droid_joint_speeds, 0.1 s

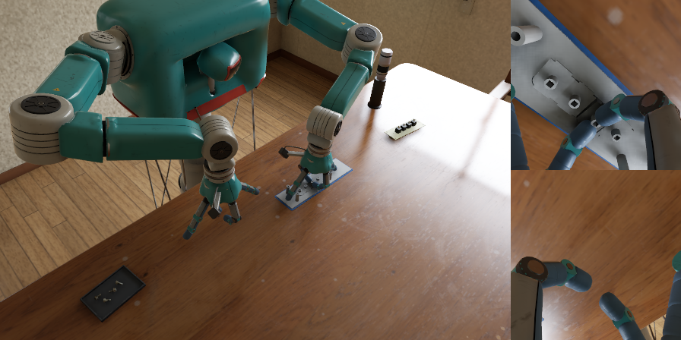R joints 84 68 -83 113 -87 77 65, 432 -260 119, 0 0 -100, -100 6 0, 14, tips 0 -14 111, 93 0 111, 0 14 111, -96 0 108. L joints 78 27 -83 87 -97 78 -108, 435 55 6, -6 0 -100, -100 7 6, 5, tips 0 9 111, 89 0 114, 0 -10 111, -90 0 114. Torso joints 385. Base. Camera 917 -643 816, -52 52 -67, 70 71 1

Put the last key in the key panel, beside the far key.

[0.00, 0.00, 0.00, 0.00, 0.00, 0.00, 0.00, 0.88, 0.000, 0.000, 0.000, 0.000, 0.000, 0.000, 0.000, 0.000, 0.000, 0.000, 0.000, 0.000, -0.01, 0.03, -0.04, 0.16, -0.18, -0.09, 0.17, 0.98, 0.000, 0.000, 0.000, 0.000, 0.000, 0.000, 0.000, 0.000, 0.000, 0.000, 0.000, 0.000, 0.000, 0.000, 0.000, 0.00]
